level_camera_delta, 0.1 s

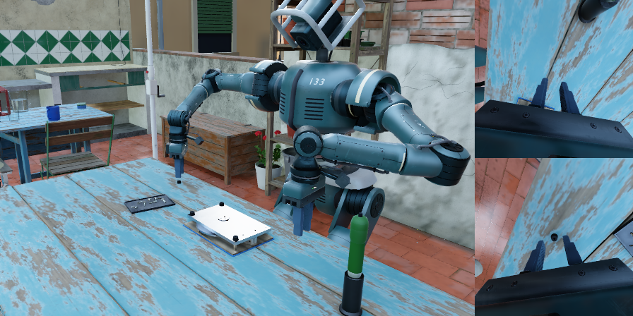R -214 523 1502, 0 100 0, -9 0 -100, 36. L 155 443 887, 0 100 0, -64 0 -77, 24. Base. Camera 567, 0 30 96, 100 -1 0

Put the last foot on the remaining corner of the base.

R499504500500500500490
